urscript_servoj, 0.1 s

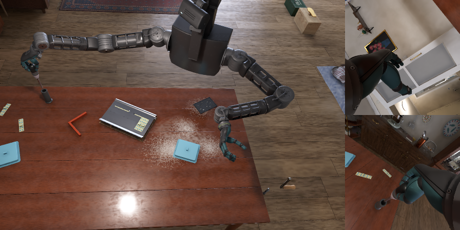R joints 57 64 -6 43 23 -77 23, 473 -867 303, -1 -1 -100, 40 -92 1, 26, tips 16 28 123, 22 68 125, 4 72 125, -12 65 122. L joints 80 67 -92 125 -11 -86 8, 577 390 352, 42 91 0, -91 42 0, 75, tips 15 -2 125, 21 -92 126, 4 -92 125, -12 -92 122. Torso joints 415. Base. Camera 1263 214 1419, -58 -15 -80, -35 93 8
servoj([0.9924, 1.1136, -0.1085, 0.7572, 0.3946, -1.3415, 0.4073]) # right
rq_move(185) # right
set_thumb([0.016, 0.028, 0.123]) # right
set_index([0.022, 0.068, 0.125]) # right
set_middle([0.004, 0.072, 0.125]) # right
set_ring([-0.012, 0.065, 0.122]) # right
servoj([1.3898, 1.1754, -1.6139, 2.1738, -0.1863, -1.4987, 0.1340]) # left
rq_move(56) # left
set_thumb([0.015, -0.002, 0.125]) # left
set_index([0.021, -0.092, 0.126]) # left
set_middle([0.004, -0.092, 0.125]) # left
set_ring([-0.012, -0.092, 0.122]) # left
set_torso([0.415])
set_base([0.000, 0.000, 0.0000])

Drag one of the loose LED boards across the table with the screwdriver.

servoj([1.0178, 1.1527, -0.2244, 0.7527, 0.4813, -1.3264, 0.4397]) # right
rq_move(224) # right
set_thumb([0.020, 0.061, 0.109]) # right
set_index([0.020, 0.046, 0.117]) # right
set_middle([0.005, 0.059, 0.120]) # right
servoj([1.3899, 1.1739, -1.6137, 2.1739, -0.1858, -1.5004, 0.1338]) # left
set_base([0.000, 0.000, 0.0002])
